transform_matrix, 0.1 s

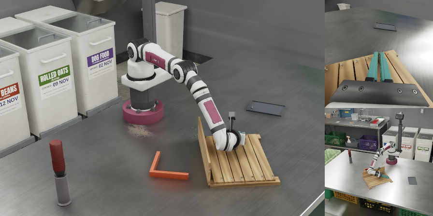R 432 82 31, -31 87 -39, 94 35 2, 6. Camera 1293 -1259 952, -61 65 -45, 74 67 -3
matrix: -0.151 0.938 -0.311 0.432 0.360 0.345 0.867 0.082 0.921 0.019 -0.390 0.031; gripper: 0.006

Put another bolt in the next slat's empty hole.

gripper: 0.020
